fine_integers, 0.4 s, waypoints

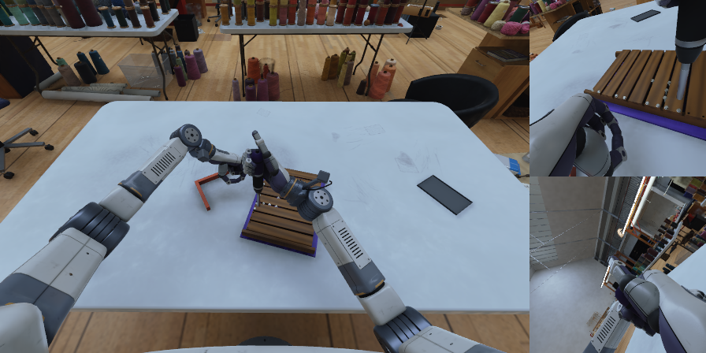R 501 71 265, -19 95 26, 97 14 19, 0, tips 67 95 78, 21 36 77, 5 35 75, -11 33 71, -29 45 71. L 606 96 55, -31 -18 -94, -49 87 0, 0, tips 18 -41 106, 20 -52 107, 7 -45 62, -10 -43 56, -22 -42 51. Base. Head 0 49. Camera 128 0 648, 65 0 -76, 0 -100 0
50071,7057,26494,-7918,-11895,-13240,0,6692,9543,7794,2112,3594,7652,490,3546,7453,-1114,3348,7082,-2901,4464,7073,60591,9626,5502,6994,-27018,1339,0,1803,-4135,10556,1961,-5248,10739,678,-4506,6249,-979,-4339,5566,-2171,-4158,5073,0,0,0,13,8620

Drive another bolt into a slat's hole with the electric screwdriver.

53189,2266,26596,-7943,-11946,-13229,0,6421,9575,7971,2112,3583,7149,503,3727,6734,-1158,3645,6463,-2904,4449,6940,60572,9615,5514,6994,-27019,1332,0,1884,-4627,10306,2008,-4783,10495,678,-4509,6243,-991,-4299,5571,-2126,-4130,5106,-2,22,-1,37,8620
